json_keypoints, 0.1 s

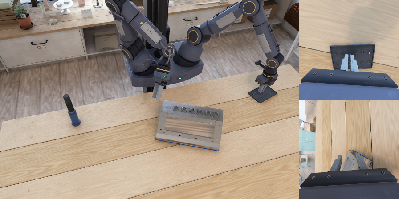R 426 -166 200, 52 -38 -76, -84 -5 -54, 44. L 392 488 29, 0 0 -100, -15 99 0, 6. Base. Camera 1204 -411 1092, -64 17 -75, 27 96 -1
{"right": {"points": [363.7, -120.3, 292.0, 452.6, -164.7, 217.7, 399.3, -168.2, 183.1]}, "left": {"points": [392.3, 487.2, 149.2, 389.9, 500.3, 29.2, 393.6, 475.0, 29.1]}, "base": [0.0, 0.0, 0.000]}

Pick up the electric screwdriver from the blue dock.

{"right": {"points": [357.8, -169.9, 307.5, 435.3, -228.2, 230.0, 388.5, -206.2, 192.8]}, "left": {"points": [392.3, 487.1, 149.2, 389.8, 501.4, 29.3, 393.9, 473.9, 29.2]}, "base": [0.0, 0.1, 0.000]}
